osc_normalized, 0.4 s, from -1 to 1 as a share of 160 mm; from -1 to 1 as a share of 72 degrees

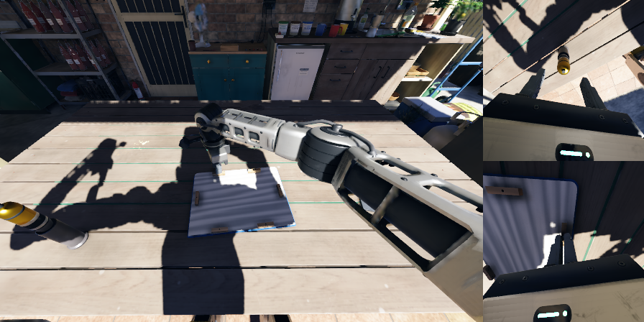R 488 90 42, 0 0 -100, 92 40 0, 5. L 257 460 241, 0 0 -100, -69 -72 0, 68. Base. Head 1 47. Camera 120 1 481, 68 1 -73, 2 -100 0

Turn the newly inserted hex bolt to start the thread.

[0.004, 0.000, -0.006, -0.002, -0.002, -0.336, 1.00, 0.000, 0.000, 0.000, 0.000, 0.000, 0.000, -0.24, 0.000, 0.000, 0.000, 0.000, 0.000]
